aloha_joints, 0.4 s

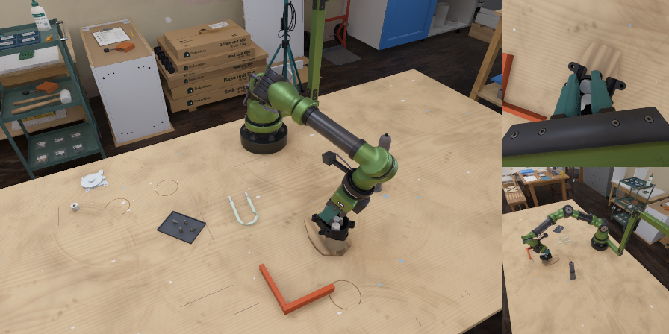R joints 25 60 52 62 -92 126 -52, 474 -57 103, -37 -20 -91, -48 88 0, 19. Camera 960 -464 783, -70 30 -65, 42 90 -4
[0.444, 1.050, 0.901, 1.079, -1.609, 2.191, -0.913, 0.21]

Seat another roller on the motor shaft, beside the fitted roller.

[0.443, 1.048, 0.900, 1.079, -1.608, 2.192, -0.914, 0.37]
